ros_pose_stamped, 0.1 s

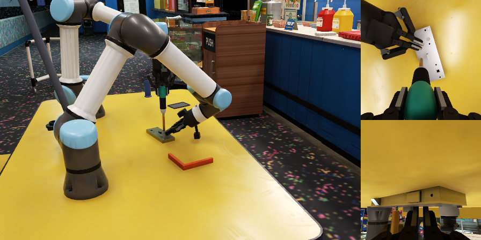R 422 -47 38, -76 37 -54, -44 -90 0, 5. L 404 4 218, 0 0 -100, -100 0 0, 34. Camera 168 -1567 618, 19 93 -32, 98 -21 -3
right_pose: {position: {x: 0.4218, y: -0.0472, z: 0.0383}, orientation: {x: -0.856, y: 0.196, z: 0.466, w: 0.109}}
right_gripper: {position: 0.0055}
left_pose: {position: {x: 0.4036, y: 0.0043, z: 0.2176}, orientation: {x: -0.707, y: 0.707, z: -0.002, w: 0.001}}
left_gripper: {position: 0.0342}

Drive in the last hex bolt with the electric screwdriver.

right_pose: {position: {x: 0.4216, y: -0.0471, z: 0.0346}, orientation: {x: -0.858, y: 0.196, z: 0.463, w: 0.109}}
right_gripper: {position: 0.0078}
left_pose: {position: {x: 0.4036, y: 0.0043, z: 0.2187}, orientation: {x: -0.707, y: 0.707, z: -0.003, w: 0.000}}
left_gripper: {position: 0.0244}
